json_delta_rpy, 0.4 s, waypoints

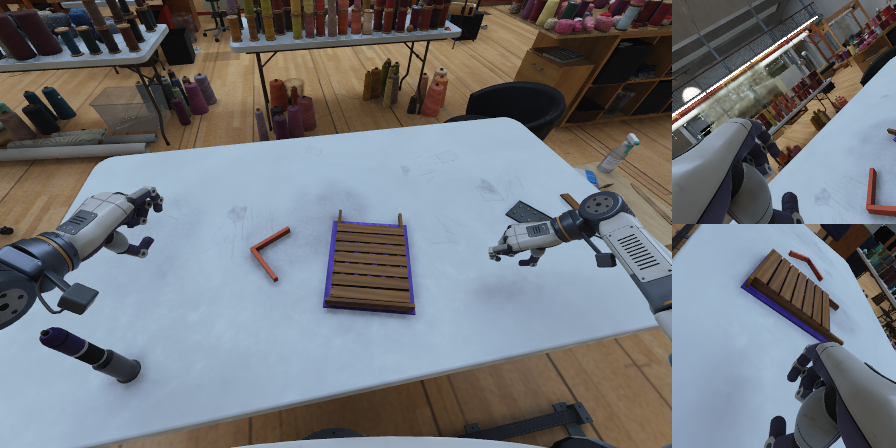R 500 -460 73, 0 1 -100, 26 97 1, 27, tips 16 18 107, 16 76 107, 6 44 74, -10 40 66, -21 39 59. L 468 300 301, 54 -20 -82, -77 28 -57, 27, tips 16 -18 106, 16 -76 107, 6 -43 75, -10 -40 66, -21 -39 59. Base. Head -3 49. Camera 127 -3 685, 65 -3 -76, -5 -100 0

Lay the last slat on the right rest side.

{"right": {"position": {"x": 0.2, "y": -0.5, "z": -0.5}, "rotation": {"roll": 0.1, "pitch": 0.0, "yaw": 0.0}, "thumb": {"thumb_x": -0.1, "thumb_y": -0.6, "thumb_z": -0.5}, "index": {"index_x": -0.1, "index_y": 0.5, "index_z": 0.0}, "middle": {"middle_x": 0.0, "middle_y": 0.0, "middle_z": 0.1}, "ring": {"ring_x": 0.0, "ring_y": 0.0, "ring_z": 0.1}, "little": {"little_x": 0.3, "little_y": 0.0, "little_z": -0.1}}, "left": {"position": {"x": 0.3, "y": -0.7, "z": 0.1}, "rotation": {"roll": 0.1, "pitch": 0.0, "yaw": 0.0}, "thumb": {"thumb_x": -0.1, "thumb_y": 0.0, "thumb_z": 0.0}, "index": {"index_x": -0.3, "index_y": -0.1, "index_z": 0.0}, "middle": {"middle_x": 0.0, "middle_y": 0.0, "middle_z": -0.8}, "ring": {"ring_x": 0.0, "ring_y": 0.1, "ring_z": 0.0}, "little": {"little_x": 0.3, "little_y": -0.4, "little_z": -0.1}}, "base": {"forward": 15.6, "left": -119.2, "turn_left": 4.2}}
